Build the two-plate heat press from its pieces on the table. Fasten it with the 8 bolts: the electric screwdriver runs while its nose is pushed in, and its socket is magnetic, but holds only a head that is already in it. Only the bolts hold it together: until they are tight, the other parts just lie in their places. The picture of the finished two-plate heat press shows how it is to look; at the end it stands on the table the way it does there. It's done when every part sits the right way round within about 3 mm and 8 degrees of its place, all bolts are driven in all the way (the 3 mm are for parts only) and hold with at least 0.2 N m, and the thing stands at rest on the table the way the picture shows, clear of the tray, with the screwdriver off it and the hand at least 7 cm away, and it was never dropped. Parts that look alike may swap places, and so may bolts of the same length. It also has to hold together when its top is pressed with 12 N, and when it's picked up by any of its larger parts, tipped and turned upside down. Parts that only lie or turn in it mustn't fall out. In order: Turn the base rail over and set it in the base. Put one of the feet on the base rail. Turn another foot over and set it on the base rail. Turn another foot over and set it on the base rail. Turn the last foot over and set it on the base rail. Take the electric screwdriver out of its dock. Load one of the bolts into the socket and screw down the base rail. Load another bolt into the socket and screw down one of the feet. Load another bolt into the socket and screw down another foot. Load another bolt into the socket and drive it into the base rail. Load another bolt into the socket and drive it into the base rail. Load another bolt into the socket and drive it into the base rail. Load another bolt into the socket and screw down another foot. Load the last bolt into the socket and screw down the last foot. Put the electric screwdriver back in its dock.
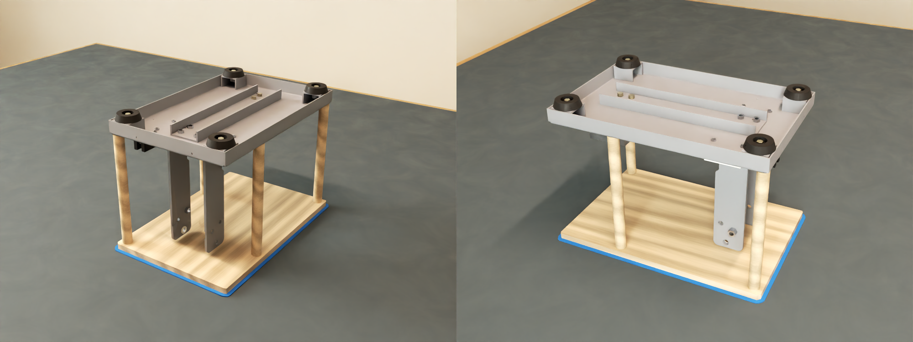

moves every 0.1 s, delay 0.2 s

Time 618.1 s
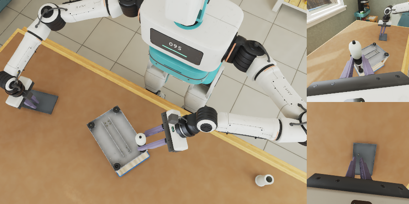C571 R360804352500600500533500594012e403720414 L487738293422561486483501598029e615694295

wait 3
R500500500500500500503
hold
hold
R500501500500500500497
hold
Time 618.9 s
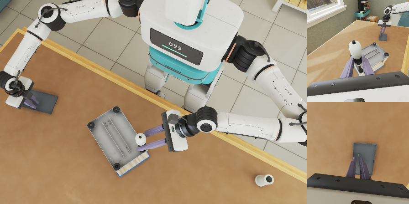C571 R360804352500600500533501595015e403720414 L487738293422561486483501598029e615694295

hold
R499500500
hold
hold
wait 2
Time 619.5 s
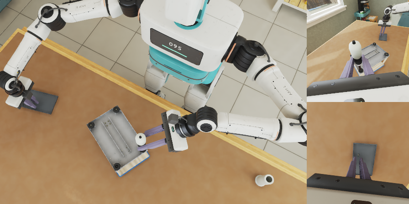C571 R360804352500600500533501595012e403720414 L487738293422561486483501598029e615694295

hold
R500500500500500500503
hold
hold
hold
R500500500500500500497
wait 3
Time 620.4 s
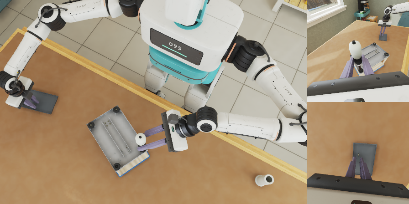C571 R360804352500600500533501595015e403720414 L487738293422561486483501598029e615694295

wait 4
R500501500501500500503
hold
R500500499500500500500
hold
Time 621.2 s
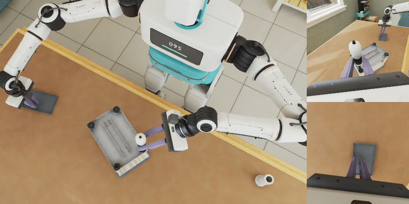C571 R360804352500600500533500595012e403720413 L487738293422561485482501598029e615694295

R500500500500500500497
hold
hold
hold
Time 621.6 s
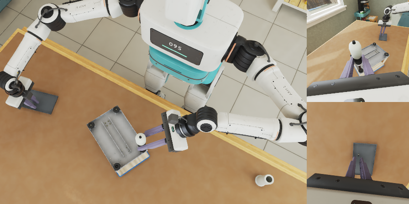C571 R360804352499600500533500595015e403720413 L487738293422561486483501598029e615694295

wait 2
R499502500 L500503500501500499490
R499503501 L500501500
R499505501500500500503 L500500500
R498507501 L501498501
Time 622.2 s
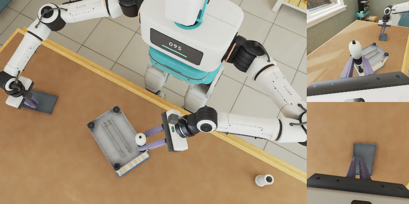C571 R360804352499600500533500594012e403721413 L487738293422561486483501598029e614693295

R498508501 L501498501500500500500
R499507500 L500498500
R500505500500501500495 L500501500
R500503500 L500502500
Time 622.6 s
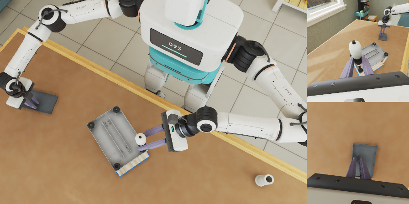C571 R359807353500600500533500594015e403722412 L487737293423562486482501598029e615693295

R500502500500500500492 L500502500
L501502500
hold
hold
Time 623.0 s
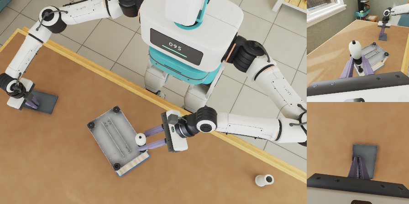C571 R360808352500600500533500594003e403722412 L487738293423562486483501598029e615694295

hold
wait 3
R499500500
hold
R499500501
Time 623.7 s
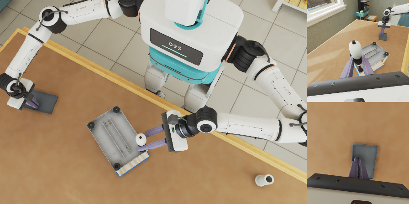C571 R359808352500600500533500594003e403722412 L487739293423562486483501598029e615694295

R498500501
R498500501500500500495
hold
hold
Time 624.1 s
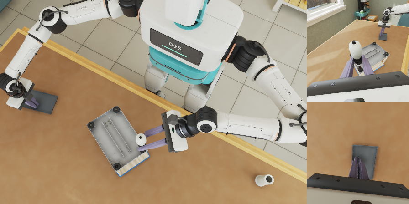C571 R359808353500600500533500594003e403722412 L487739293423562486483501598029e615694295

hold
hold
hold
hold
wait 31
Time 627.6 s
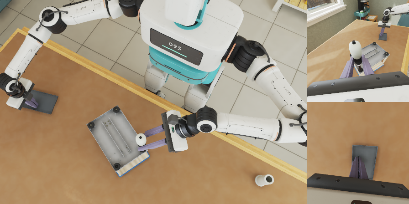C571 R359808353500600500533500594001e403722412 L487739293423562486483501598029e615694295

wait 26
R500498500 L500500500
R500495500 L500501500
R500488500500496500500 L500502501
R500481501500491500500 L500503501500500499500
R501474501500481500500 L500505501
